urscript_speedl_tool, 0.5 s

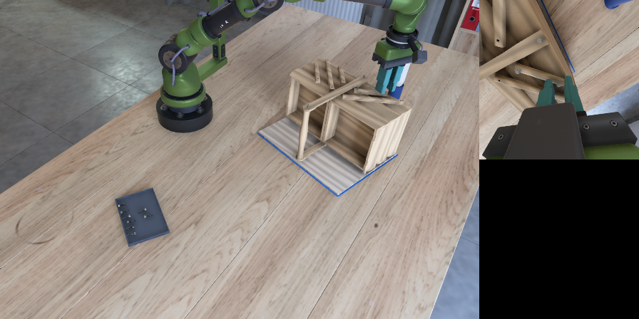R 375 579 876, 0 100 0, 92 0 38, 20. Camera 1533, 0 69 72, 100 -1 0

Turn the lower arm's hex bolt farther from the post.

speedl(in_tool([0.002, 0.001, 0.001, 0.00, 0.00, 0.30]), a=5)
rq_move(255)
